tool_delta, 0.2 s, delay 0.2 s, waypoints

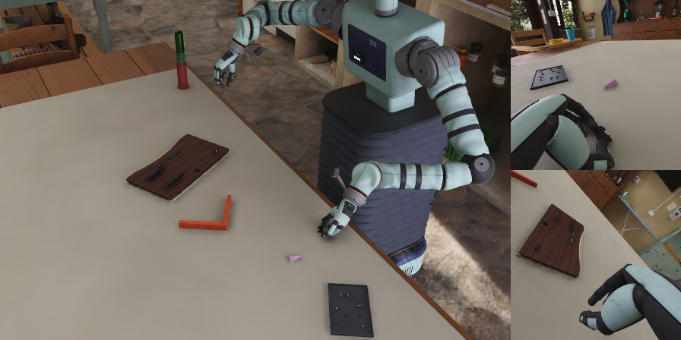R -102 841 1636, 1 100 0, -88 1 -48, 4, tips 13 27 104, 13 51 105, 5 37 63. L 185 1004 1077, -62 78 6, 9 -1 100, 9, tips 14 -23 91, 15 -53 91, 6 -37 57. Base. Camera 1003, 0 59 80, 100 0 0

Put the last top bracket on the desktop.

R500501501500500500501t500499500i499501500m500500500 L511500487500501500491t500499499i501503499m500500500 B500499500
